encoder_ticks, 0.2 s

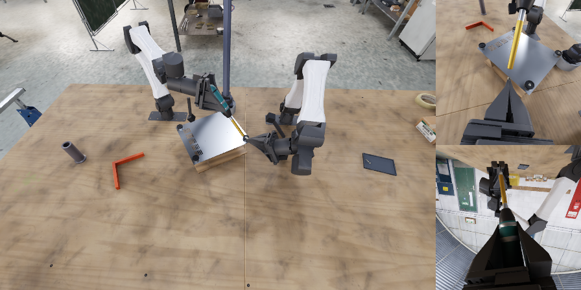R joints 40 -25 130 -6 52 -22, 283 8 263, 20 97 -13, -95 16 -28, 33. L joints 6 19 103 75 32 62, 331 105 156, -24 -83 -50, -93 34 -12, 0. Camera 806 51 719, -62 -8 -78, -8 100 -4
2506,1760,3530,1984,2644,1797,33,2116,2269,3215,2900,2408,2755,0

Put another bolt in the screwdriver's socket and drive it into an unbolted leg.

2507,1760,3529,1984,2644,1797,23,2116,2269,3215,2900,2408,2755,0
